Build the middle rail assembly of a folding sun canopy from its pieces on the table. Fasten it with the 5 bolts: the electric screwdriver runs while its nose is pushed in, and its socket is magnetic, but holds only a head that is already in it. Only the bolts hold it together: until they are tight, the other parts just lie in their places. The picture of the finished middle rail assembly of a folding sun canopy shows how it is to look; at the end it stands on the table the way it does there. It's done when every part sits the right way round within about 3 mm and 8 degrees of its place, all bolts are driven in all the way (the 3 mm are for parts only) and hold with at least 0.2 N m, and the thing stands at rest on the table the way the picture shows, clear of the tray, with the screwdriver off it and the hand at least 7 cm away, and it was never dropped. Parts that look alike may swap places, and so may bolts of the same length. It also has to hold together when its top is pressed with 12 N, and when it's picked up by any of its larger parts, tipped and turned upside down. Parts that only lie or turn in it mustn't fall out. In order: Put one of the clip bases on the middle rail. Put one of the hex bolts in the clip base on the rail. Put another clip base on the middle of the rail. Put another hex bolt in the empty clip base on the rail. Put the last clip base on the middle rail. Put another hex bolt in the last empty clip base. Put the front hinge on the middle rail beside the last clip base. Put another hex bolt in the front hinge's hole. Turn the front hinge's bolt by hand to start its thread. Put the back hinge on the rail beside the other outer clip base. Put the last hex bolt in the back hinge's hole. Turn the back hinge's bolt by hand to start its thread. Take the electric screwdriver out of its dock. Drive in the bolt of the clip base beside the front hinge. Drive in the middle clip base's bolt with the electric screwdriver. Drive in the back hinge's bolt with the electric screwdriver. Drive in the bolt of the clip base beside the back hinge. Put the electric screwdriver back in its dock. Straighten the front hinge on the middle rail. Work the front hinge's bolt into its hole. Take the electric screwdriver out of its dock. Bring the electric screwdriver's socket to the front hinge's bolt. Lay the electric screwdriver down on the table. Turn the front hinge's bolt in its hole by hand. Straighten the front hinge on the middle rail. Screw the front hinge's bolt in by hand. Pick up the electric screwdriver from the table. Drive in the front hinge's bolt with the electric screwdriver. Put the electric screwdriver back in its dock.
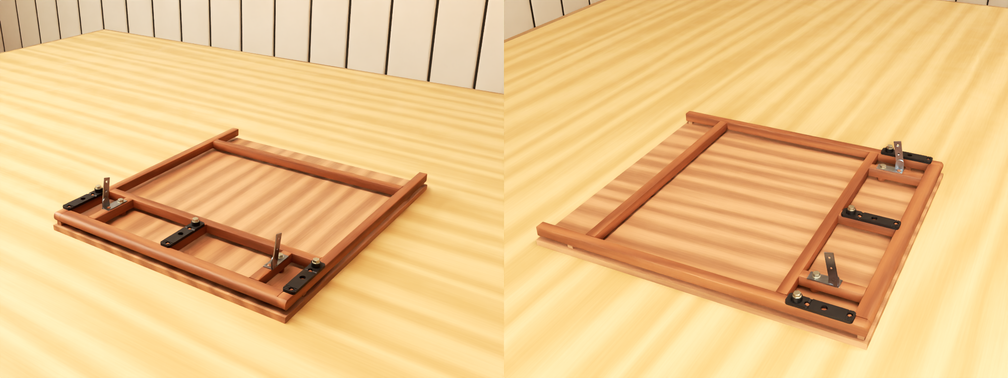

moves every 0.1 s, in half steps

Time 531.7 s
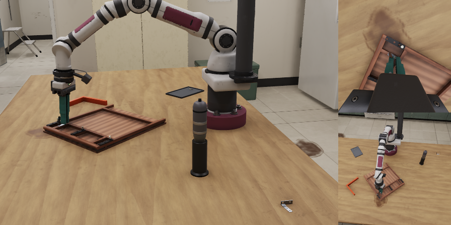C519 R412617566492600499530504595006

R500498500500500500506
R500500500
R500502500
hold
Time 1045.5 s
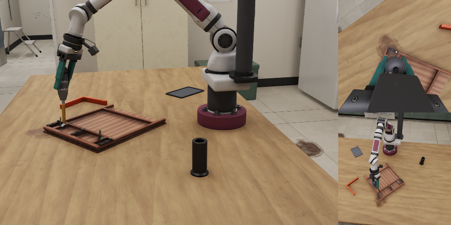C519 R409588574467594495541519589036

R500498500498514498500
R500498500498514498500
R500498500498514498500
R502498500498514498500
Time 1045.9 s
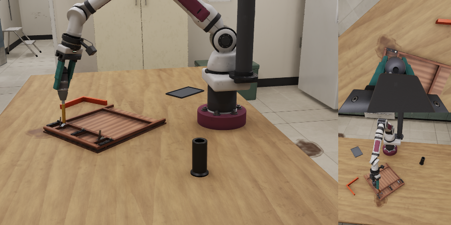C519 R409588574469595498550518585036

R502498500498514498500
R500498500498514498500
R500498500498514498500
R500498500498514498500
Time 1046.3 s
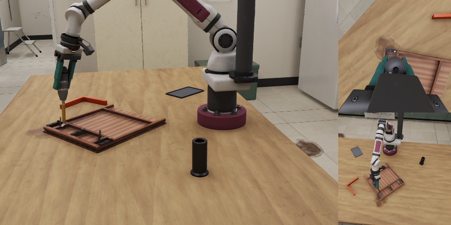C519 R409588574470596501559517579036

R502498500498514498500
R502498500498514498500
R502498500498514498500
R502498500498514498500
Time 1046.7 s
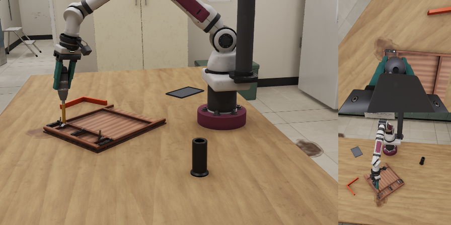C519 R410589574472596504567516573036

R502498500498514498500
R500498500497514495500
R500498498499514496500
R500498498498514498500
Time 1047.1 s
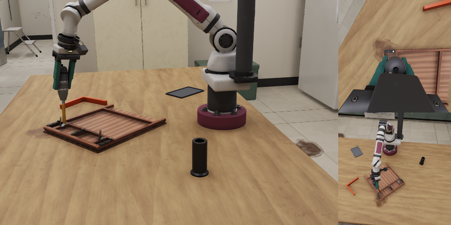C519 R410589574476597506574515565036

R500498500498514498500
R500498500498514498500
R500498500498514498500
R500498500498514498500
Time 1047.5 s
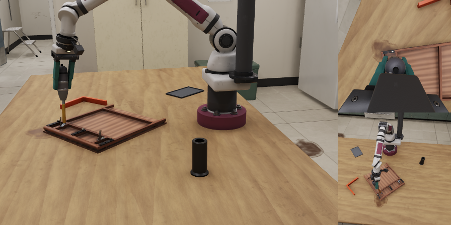C519 R410589574479597508581513558036

R500498500498514500500
R500498500498514500500
R500498500498514498500
R500498500498514498500
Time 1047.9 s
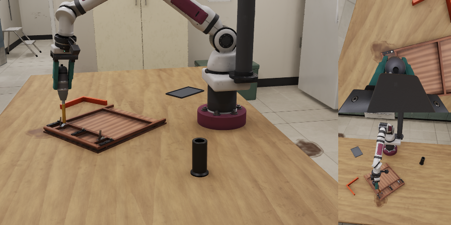C519 R410589574482598510586511549036

R500500500498514498500
R500500500498514498500
R500500500500514498500
R500500500500514500500
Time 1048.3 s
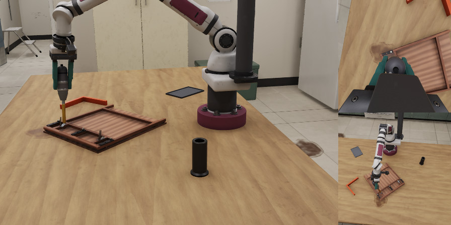C519 R410589574485598511591509540036

R500500500498514500500
R500500500498516498500
R500498500498514498500
hold
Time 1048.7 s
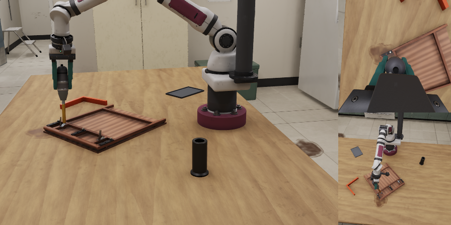C519 R410589575488599512595508531036

hold
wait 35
R500500500
R500502498
R502502498500502502500
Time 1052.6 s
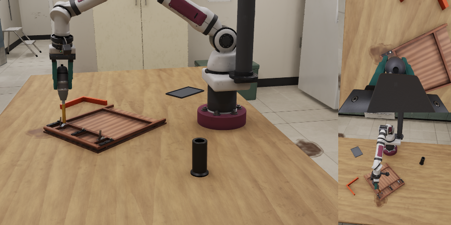C519 R410589575488598512595508531036

R504502499499502504500
R509504498500502508500
R513504499500502510500
R516502500499502512500
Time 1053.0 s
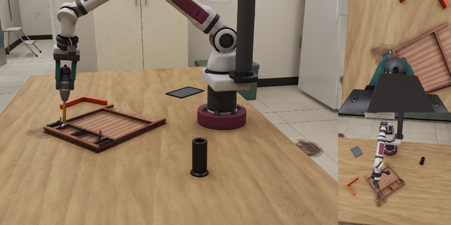C519 R412589575481597513594515530036

R518502500499504514500
R518502500499504514500
R517502498499504512500
R517504498499504512500
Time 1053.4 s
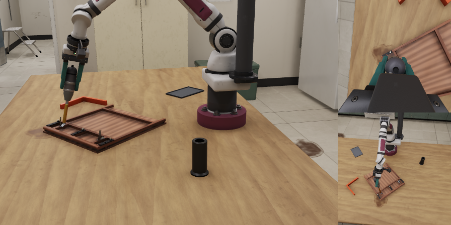C519 R416589574469594514593526527036

R517504498499504512500
R517504498499504514500
R517504498499504512500
R517504498499502512500
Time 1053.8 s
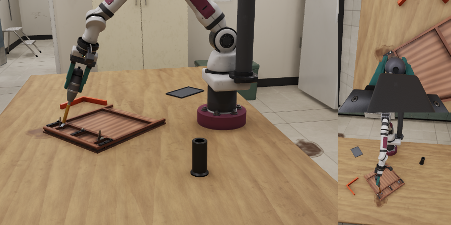C519 R419590574459590515590537525036

R517504498497502512500
R517504498497502512500
R515504497498502510500
R513504497500502508500
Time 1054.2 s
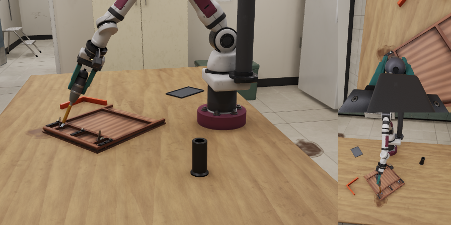C519 R422591574450585515586546523036

R509502496499502504500
R505500497498500502500
hold
R500496500
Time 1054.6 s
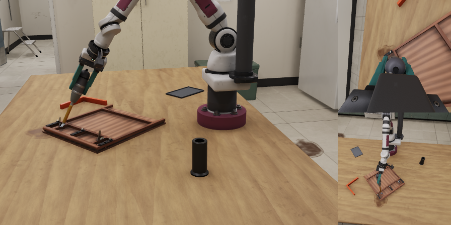C519 R423591573449585515585547522036

R500492502
R501488504
R501488504
hold
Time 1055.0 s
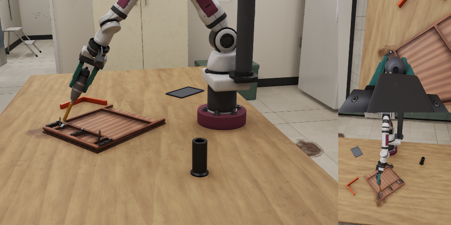C519 R423589574449585515585547522036

R500496500
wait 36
R500496500
R500494502
R502490502
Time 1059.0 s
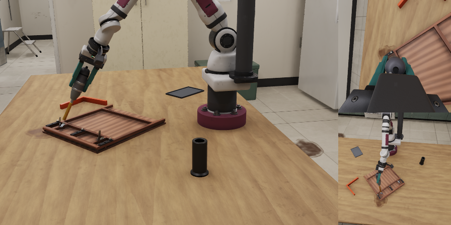C519 R423588574449585515585547522036

R505480503
R510468502
R517458496500502498500
R528452484499504496500
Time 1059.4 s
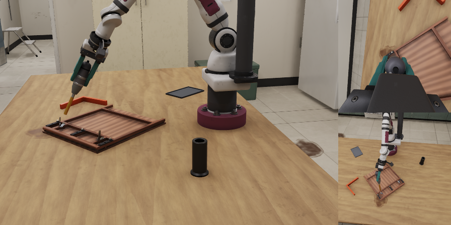C519 R425582574449585515585547522036

R543454465497508493500
R555460449497512493500
R568468436496514491500
R576474427496514489500
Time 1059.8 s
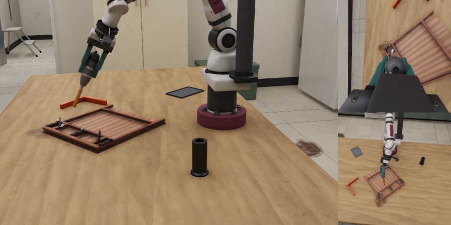C519 R435574565454587517589543515036

R579478426494516488500
R580478426494516488500
R581478424495516487500
R581478422497516487500
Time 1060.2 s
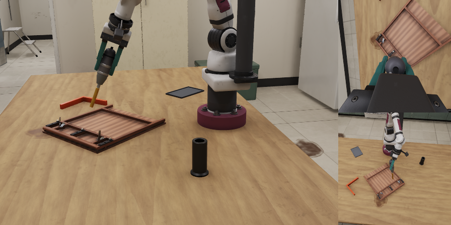C519 R452569549463591520593537503036

R581480422497516487500
R584484421495516487500
R584484421495516485500
R582486420497516485500
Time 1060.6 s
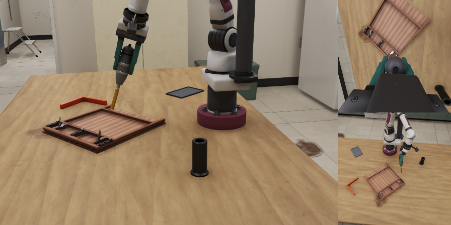C519 R469565533474594522595529492036

R582488420499516485500
R582490420500516484500
R583490423500516484500
R585492423502516484500
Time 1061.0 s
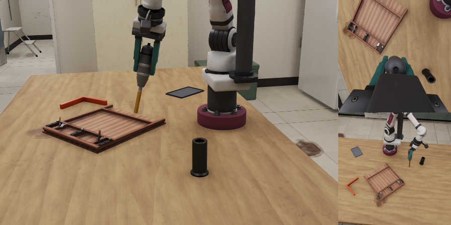C519 R485563517486596524596519481036

R585494423502514484500
R585496423504514484500
R585498423504514484500
R586502421506514483500
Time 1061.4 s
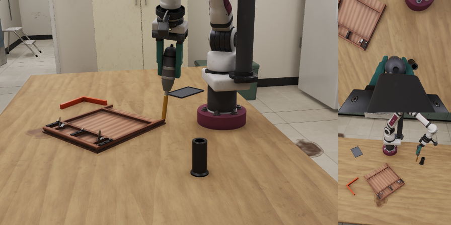C519 R503562501498596528595510472036

R580506426506514483500
R571512432506512485500
R555518447505508489500
R541520462504506493500
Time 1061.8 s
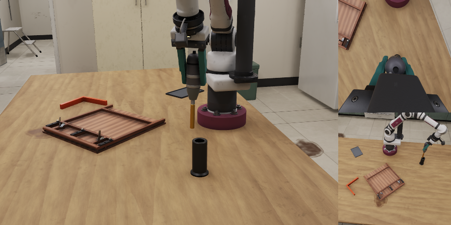C519 R517564488510594532594502465036

R523518479
R510514490
R502508498
hold
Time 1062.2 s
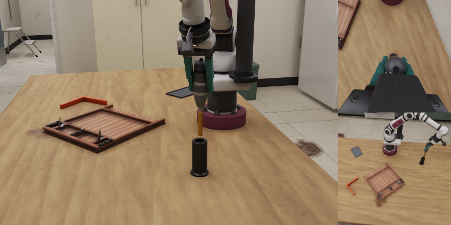C519 R520567485512594532593501463036

hold
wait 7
R500500500
R500506500
R500516500
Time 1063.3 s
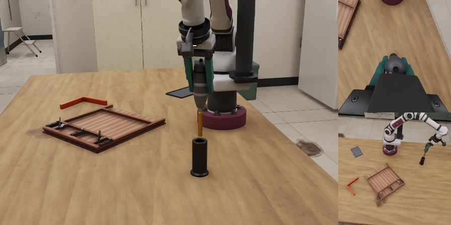C519 R520568485512594532593500463036

R498528502
R498538502
R500546500
R500550500
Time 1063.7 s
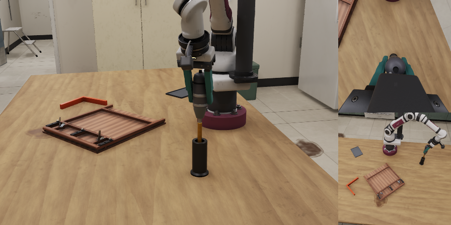C519 R520576485512594533593501463036

R498550500
R498546502
R500538502
R500526500
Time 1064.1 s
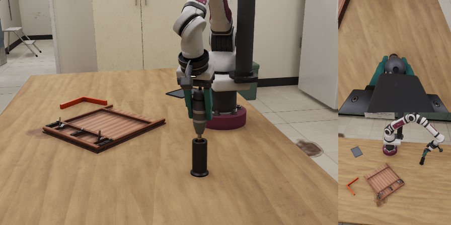C519 R520586486512594533593500463036

R500516500
R500508500
hold
hold
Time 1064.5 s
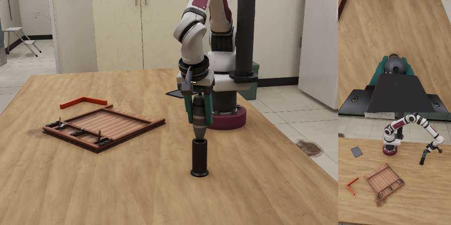C519 R520589486512594532593500463036

R500498500
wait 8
R500500500
R500502498
R500504498
R498506498
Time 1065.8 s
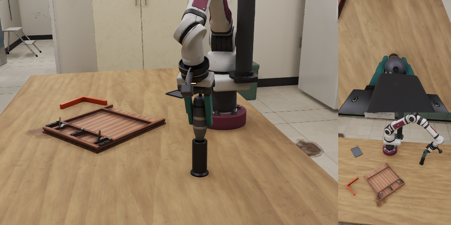C519 R520589485512594532593500463036

R500508500
R500508500
R500508500
R498506500
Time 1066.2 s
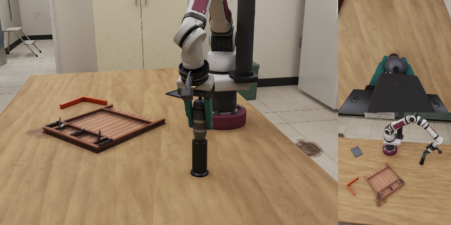C519 R520592485512594532593500463036

R498506500
R500506500
R500506500
R500506500
R500498500
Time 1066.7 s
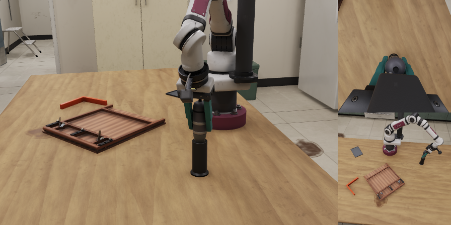C519 R520592485512594532593500463036

hold
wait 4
R500500500500500498531
hold
hold
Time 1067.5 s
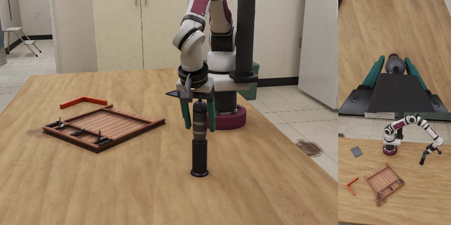C519 R520593485513594532593500463060

hold
hold
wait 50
R498496498
R497490495
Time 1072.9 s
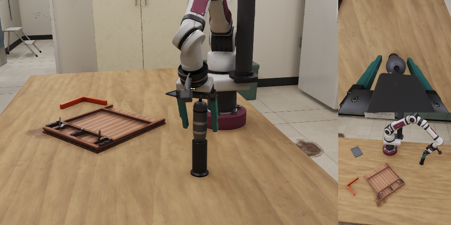C519 R520592485513594532593500463067

R497478493
R498466491
R497454487
R495446485
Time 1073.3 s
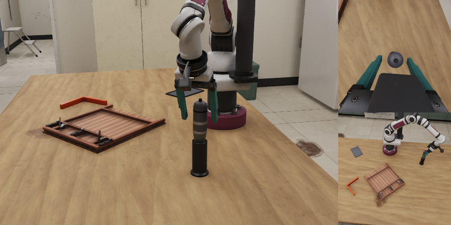C519 R519584483513594532593500463067

R495448487
R496456489
R496468491
R497478493
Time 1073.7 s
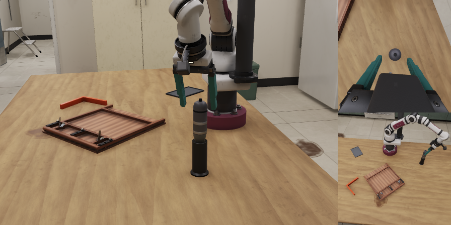C519 R518576480513594532593500464067

hold
R500496500
R500500500
hold
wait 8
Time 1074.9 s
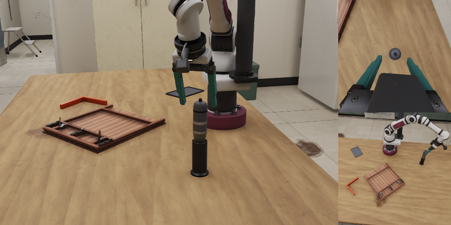C519 R518575480513594533593500463067

R500494500
R500486502
R490476510497494497500
R480468518494488492460
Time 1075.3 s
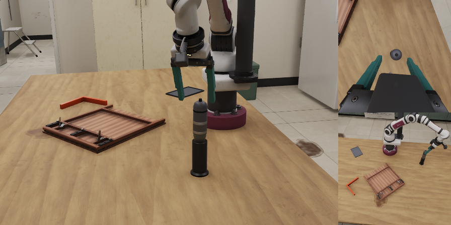C519 R517571481513594531594498466067

R462466532489476487460
R446470547485466484460
R431478558482456481460
R421486566478450481465
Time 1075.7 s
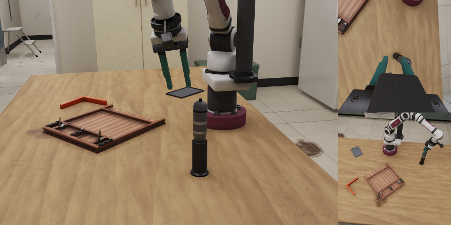C519 R505566491518595524598483492028

R416494571477446483500
R416498573475446484500
R416502571474446488500
R412504570476446490500
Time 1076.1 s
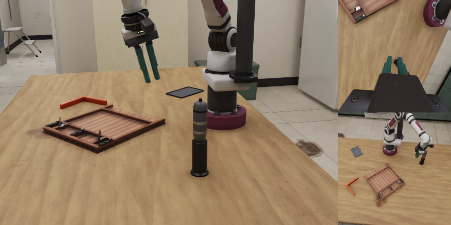C519 R488565506522597513591475533015

R412508570475446494500
R414512573474446496500
R414518573475444501500
R414524571477444503500
